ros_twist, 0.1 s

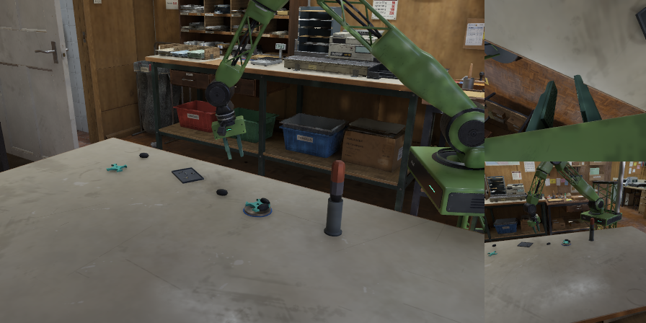R 773 -138 57, -22 -3 -98, 97 10 -22, 32. Base. Camera 627 1340 599, 8 -93 -35, -100 -8 0

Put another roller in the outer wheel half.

twist: {linear: {x: 0.018, y: -0.009, z: 0.000}, angular: {x: 0.00, y: -0.01, z: -0.09}}
gripper: {position: 0.031}
cmd_vel: {linear: {x: 0.000, y: 0.000}, angular: {z: 0.00}}
